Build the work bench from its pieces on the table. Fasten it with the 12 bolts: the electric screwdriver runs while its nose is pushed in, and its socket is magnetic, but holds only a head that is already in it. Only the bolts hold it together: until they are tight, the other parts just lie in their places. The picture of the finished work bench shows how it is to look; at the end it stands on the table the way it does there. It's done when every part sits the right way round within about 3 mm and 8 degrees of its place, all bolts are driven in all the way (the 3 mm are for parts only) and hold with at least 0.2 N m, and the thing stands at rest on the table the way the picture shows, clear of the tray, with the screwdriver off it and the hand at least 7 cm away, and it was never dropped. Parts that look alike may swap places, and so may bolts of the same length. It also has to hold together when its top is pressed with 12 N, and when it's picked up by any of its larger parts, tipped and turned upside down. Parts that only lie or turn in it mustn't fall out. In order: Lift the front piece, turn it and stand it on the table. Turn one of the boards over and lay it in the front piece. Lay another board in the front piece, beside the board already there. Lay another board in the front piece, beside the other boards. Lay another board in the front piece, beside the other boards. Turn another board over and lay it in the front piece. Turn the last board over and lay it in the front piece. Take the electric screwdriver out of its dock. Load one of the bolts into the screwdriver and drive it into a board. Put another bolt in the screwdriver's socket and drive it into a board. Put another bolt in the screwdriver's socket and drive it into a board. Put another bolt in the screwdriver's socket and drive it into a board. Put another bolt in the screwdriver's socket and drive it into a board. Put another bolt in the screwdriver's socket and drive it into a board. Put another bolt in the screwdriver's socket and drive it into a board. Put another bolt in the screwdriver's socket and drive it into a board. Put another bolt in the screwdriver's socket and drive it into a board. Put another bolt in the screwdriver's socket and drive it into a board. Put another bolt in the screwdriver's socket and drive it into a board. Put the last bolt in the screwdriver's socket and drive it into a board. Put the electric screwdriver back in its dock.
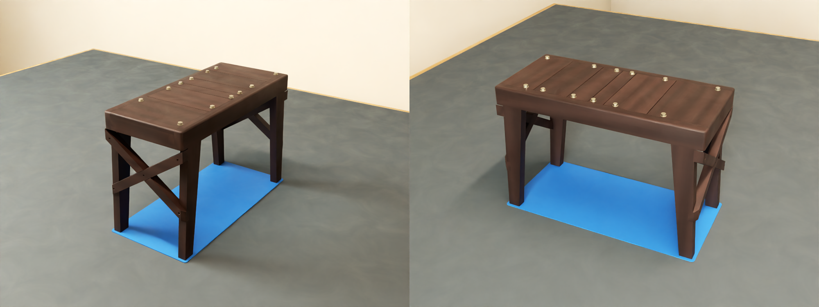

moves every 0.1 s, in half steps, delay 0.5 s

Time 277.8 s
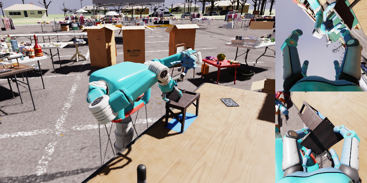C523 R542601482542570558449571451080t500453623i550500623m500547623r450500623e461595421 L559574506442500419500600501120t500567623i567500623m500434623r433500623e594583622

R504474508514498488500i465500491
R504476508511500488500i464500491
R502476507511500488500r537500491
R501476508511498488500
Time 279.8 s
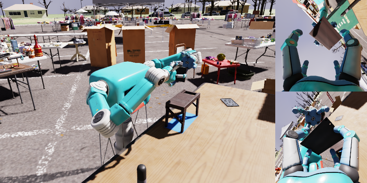C523 R547579489557515581489599489080t500453623i550500623m500547623r450500623e463612421 L559574506442500419500600501120t500567623i567500623m500434623r433500623e594583622

R509490519505500494500
R508492516
R506496512
R504496508
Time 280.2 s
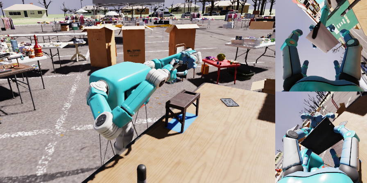C523 R549575492558504581496600498080t500453623i550500623m500547623r450500623e465615422 L559574506442500419500600501120t500567623i567500623m500434623r433500623e594583622

R501496506
hold
hold
hold
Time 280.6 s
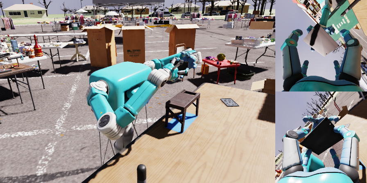C523 R551574495558501581499600500080t500453623i550500623m500547623r450500623e468616424 L559574506442500419500600501120t500567623i567500623m500434623r433500623e594583622

hold
hold
hold
hold
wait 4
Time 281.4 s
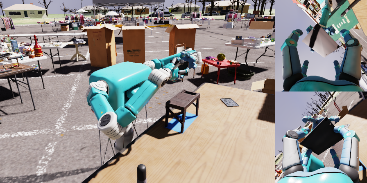C523 R551574495558501581499600500080t500453623i550500623m500547623r450500623e468616424 L559574506442500419500600501120t500567623i567500623m500434623r433500623e594583622

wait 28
L498498499
L495498496500502500500
L491498491500506500500
L486498485500506500500
L484498481500506500500
L485496484
